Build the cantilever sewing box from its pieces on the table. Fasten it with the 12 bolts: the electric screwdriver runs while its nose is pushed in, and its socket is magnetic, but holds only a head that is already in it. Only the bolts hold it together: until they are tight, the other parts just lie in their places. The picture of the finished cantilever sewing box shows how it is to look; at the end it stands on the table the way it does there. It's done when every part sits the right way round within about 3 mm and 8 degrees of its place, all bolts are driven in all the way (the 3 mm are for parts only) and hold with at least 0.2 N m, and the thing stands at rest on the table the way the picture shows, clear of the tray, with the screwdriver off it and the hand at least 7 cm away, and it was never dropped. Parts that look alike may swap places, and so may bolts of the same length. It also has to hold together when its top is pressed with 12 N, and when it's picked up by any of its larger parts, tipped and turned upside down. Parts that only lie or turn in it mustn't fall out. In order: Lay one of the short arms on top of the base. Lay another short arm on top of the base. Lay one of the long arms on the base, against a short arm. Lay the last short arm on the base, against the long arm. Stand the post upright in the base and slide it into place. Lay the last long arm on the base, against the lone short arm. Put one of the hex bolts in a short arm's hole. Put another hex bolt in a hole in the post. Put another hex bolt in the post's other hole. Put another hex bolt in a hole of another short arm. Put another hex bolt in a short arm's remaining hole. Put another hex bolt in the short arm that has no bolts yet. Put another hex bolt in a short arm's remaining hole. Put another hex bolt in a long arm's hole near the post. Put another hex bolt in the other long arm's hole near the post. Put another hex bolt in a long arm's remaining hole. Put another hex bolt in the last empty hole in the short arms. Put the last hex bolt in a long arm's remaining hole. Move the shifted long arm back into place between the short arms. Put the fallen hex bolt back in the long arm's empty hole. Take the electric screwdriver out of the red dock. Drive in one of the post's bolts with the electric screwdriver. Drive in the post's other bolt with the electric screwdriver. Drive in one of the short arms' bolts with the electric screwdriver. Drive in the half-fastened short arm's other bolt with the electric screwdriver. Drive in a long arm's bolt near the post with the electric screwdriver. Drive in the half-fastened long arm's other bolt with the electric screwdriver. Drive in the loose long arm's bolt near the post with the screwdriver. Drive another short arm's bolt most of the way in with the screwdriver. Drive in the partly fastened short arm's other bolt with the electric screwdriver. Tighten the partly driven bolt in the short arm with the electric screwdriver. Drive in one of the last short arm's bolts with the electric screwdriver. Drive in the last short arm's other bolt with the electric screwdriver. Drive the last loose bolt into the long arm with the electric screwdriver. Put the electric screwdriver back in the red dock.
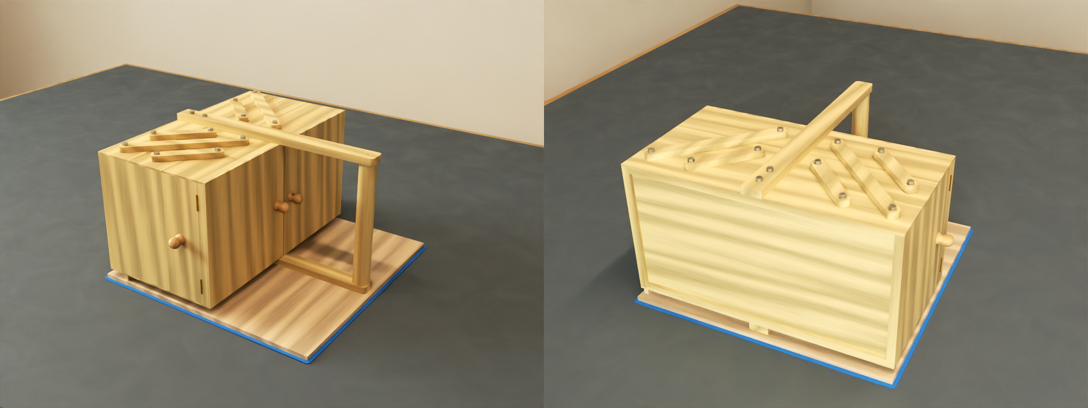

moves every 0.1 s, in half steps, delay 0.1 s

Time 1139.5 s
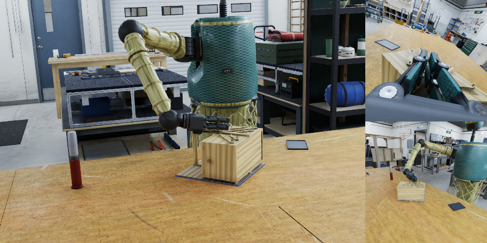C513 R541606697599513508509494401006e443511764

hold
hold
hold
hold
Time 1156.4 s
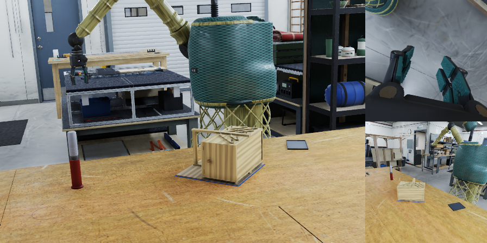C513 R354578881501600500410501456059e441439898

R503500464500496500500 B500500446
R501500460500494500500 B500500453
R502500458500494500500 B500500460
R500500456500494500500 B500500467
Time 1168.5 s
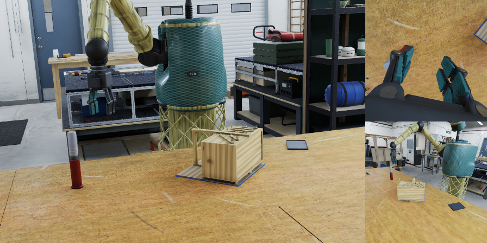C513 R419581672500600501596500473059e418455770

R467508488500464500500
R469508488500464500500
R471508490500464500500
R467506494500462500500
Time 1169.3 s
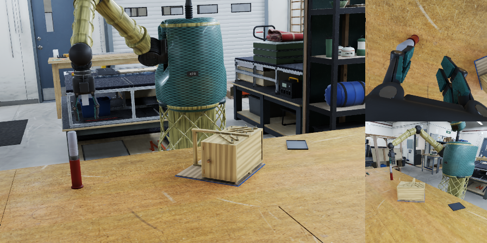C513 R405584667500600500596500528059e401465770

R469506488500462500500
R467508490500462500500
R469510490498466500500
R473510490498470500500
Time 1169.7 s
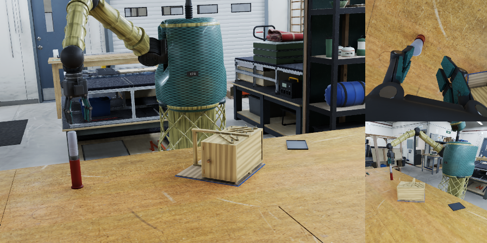C513 R397586664500600501584500554059e394471770

R477508493500474502500
R480506495500480502500
R490506499500488500500
R496504499500494500500
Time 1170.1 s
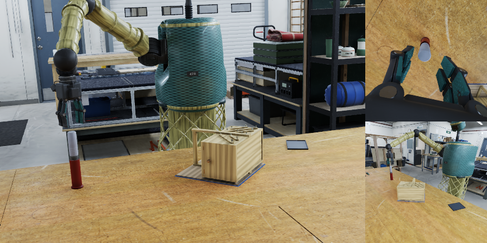C513 R392588662500600501572500569059e390476770

hold
R500500500
hold
hold
hold
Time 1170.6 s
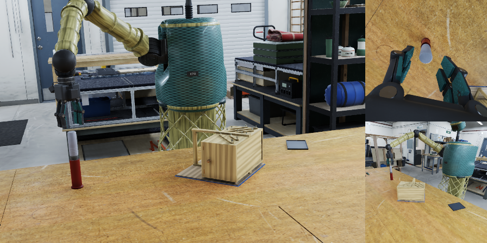C513 R391589662500600501571500571059e389477769

R502498500
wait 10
R502500500500500500496
R500508500
R500518502
R500534502
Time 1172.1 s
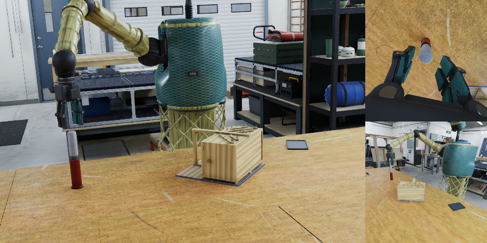C513 R391589662500600501571500571056e389477769

R502548500e493526489
R502558502
R500562502
R500562502
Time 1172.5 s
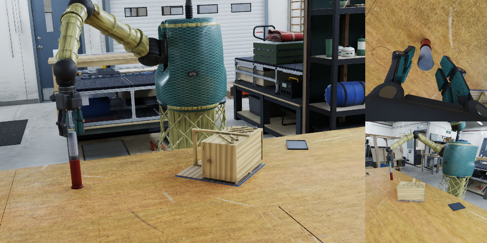C513 R391599662500600501571500571055e388482767

R500560502
R500552502
R500540502
R502524502
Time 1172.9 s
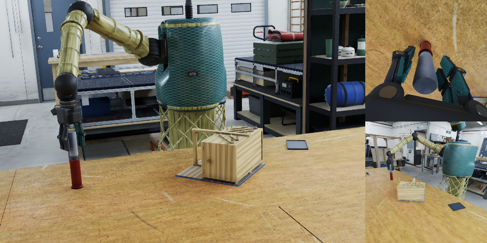C513 R391612662500600501571500571055e389488763

R502512502
hold
hold
hold
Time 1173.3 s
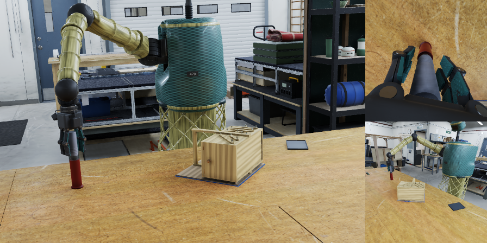C513 R391616663500600501571500571056e389490762

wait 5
R500500500500500500460
R500500500500500500460
R502498500500500500460
R502500502500500500490
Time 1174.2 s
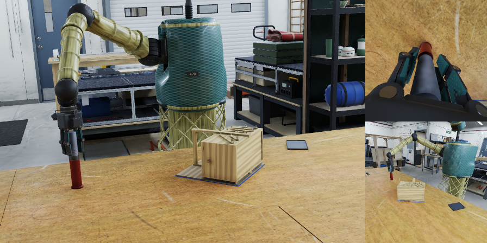C513 R390616663500600501571500571033e389490762

R502498502500500500490
R502498502500500500490
hold
hold
R502498500500500500500
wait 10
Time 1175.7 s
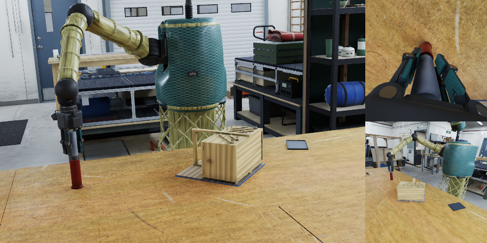C513 R390616663500600500571500571033e389490762

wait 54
R502494500
R502486500
R502472500
R502460500
R502446498
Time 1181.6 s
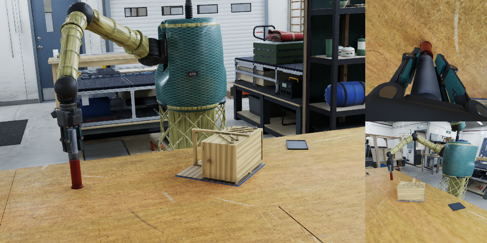C513 R390613662500600500571500571033e389489763

R500436498e496474518
R502428500
R503428504
R508430503
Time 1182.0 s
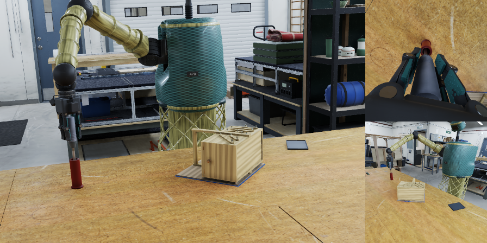C513 R390599662500600500571500571033e388483766

R514438502
R526448501
R540456501
R560466502
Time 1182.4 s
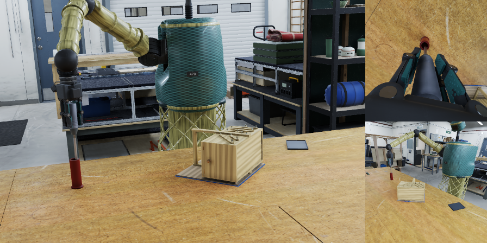C513 R394588663500600500571500571033e390476770

R574470502e527476497
R588478506
R596482509
R598484507
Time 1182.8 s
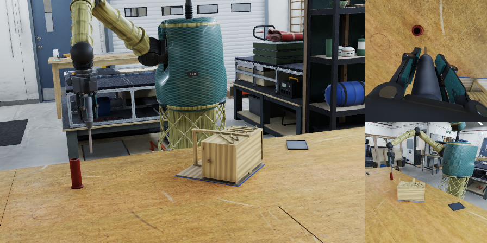C513 R410583663500600500571500571033e396470769

R598482505
R596484507
R594484506e541482491
R596486505
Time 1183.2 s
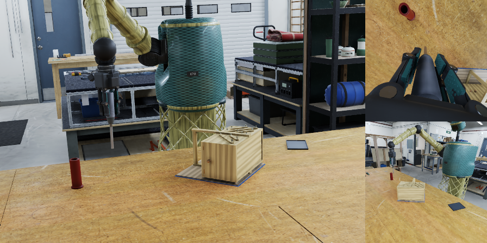C513 R431580664499600500571500571033e407464768

R596488503
R594486504
R592482506
R591480510
